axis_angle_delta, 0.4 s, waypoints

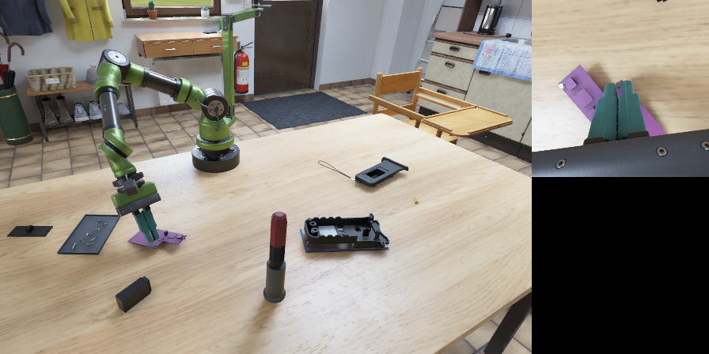R 33 -462 40, 41 -23 -88, -58 -81 -7, 6. Camera 453 -982 584, -22 83 -52, 96 28 3

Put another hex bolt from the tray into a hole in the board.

position: 0.1 0.1 -0.7; gripper: 0.0
